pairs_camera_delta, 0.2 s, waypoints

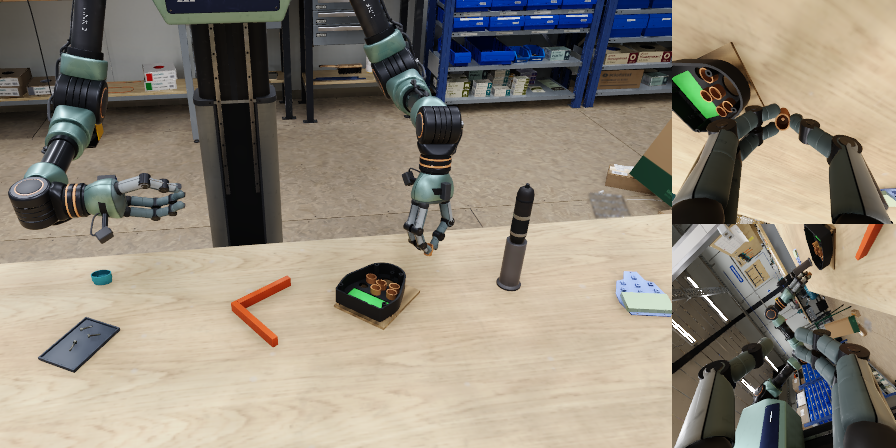R -289 -53 1048, 99 -7 12, -7 48 87, 24, tips 0 -21 146, 12 20 146, -12 20 147. L 183 38 1162, -2 94 34, 85 -17 51, 9, tips 0 14 145, 12 -12 146, -12 -12 146. Base. Camera 720, 0 -85 -52

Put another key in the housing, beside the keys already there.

R: position x=+0 y=+0 z=+0 rotation rx=-0.1 ry=+0.0 rz=+0.0 thumb thumb_x=+0 thumb_y=-1 thumb_z=+0 index index_x=+0 index_y=+0 index_z=+1 middle middle_x=+0 middle_y=+0 middle_z=+0 | L: position x=-38 y=+10 z=-15 rotation rx=+5.7 ry=-5.7 rz=-2.6 grip=-9 thumb thumb_x=+0 thumb_y=-6 thumb_z=-2 index index_x=+0 index_y=+3 index_z=-1 middle middle_x=+0 middle_y=+4 middle_z=-1 | base forward=+0 left=+0 turn_left=+0.0
